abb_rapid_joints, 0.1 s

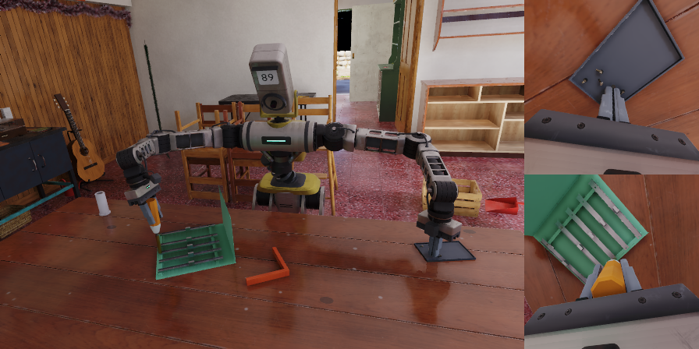R joints 96 52 -89 71 -74 91 111, 526 -317 909, 1 25 -97, 100 -2 1, 33. L joints 49 85 -58 83 -92 80 135, 370 552 775, 0 -1 -100, 66 75 -1, 1. Torso joints 300. Base. Camera 1347 304 1417, -89 -27 -37, -26 96 -6
T_ROB_R: MoveAbsJ [96.5,52.2,-89.3,71.3,-74.5,91.4,111.2], vmax, fine, tool0;
T_ROB_R: g_MoveTo 32.5;
T_ROB_L: MoveAbsJ [48.6,85.2,-58.3,82.5,-91.6,80.1,135.0], vmax, fine, tool0;
T_ROB_L: g_MoveTo 1.3;
Set_torso [300.2];
Set_base [0.0,0.0,0.0];

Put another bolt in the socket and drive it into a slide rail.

T_ROB_R: MoveAbsJ [97.5,53.3,-90.6,79.3,-79.3,89.0,117.0], vmax, fine, tool0;
T_ROB_R: g_MoveTo 22.6;
T_ROB_L: MoveAbsJ [48.6,85.1,-58.3,82.5,-91.6,80.1,135.0], vmax, fine, tool0;
T_ROB_L: g_MoveTo 0.4;
